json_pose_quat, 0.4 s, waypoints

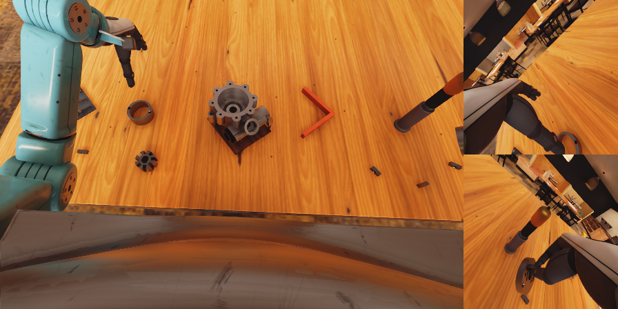R 398 -557 148, 1 -1 -100, 97 -24 1, 0, tips 15 38 124, 16 56 125, 7 45 63. L 529 252 192, 0 1 -100, -100 0 0, 96, tips 15 12 123, 21 -106 124, 4 -106 125. Base. Head 3 66. Camera 123 2 592, 40 2 -92, 4 -100 0
{"right": {"position": [0.398, -0.557, 0.148], "rotation": [0.008, 0.787, 0.618, -0.001], "gripper": 0.000, "thumb": [0.015, 0.038, 0.124], "index": [0.016, 0.056, 0.125], "middle": [0.007, 0.045, 0.063]}, "left": {"position": [0.529, 0.252, 0.192], "rotation": [0.001, -0.706, 0.709, 0.003], "gripper": 0.096, "thumb": [0.015, 0.012, 0.123], "index": [0.021, -0.106, 0.124], "middle": [0.004, -0.106, 0.125]}, "base": [0.000, 0.000, 0.000], "head": [0.044, 1.159]}

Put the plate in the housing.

{"right": {"position": [0.421, -0.416, 0.179], "rotation": [0.008, 0.748, 0.664, 0.004], "thumb": [0.019, 0.062, 0.114], "index": [0.021, 0.032, 0.114]}, "left": {"position": [0.529, 0.252, 0.191]}}
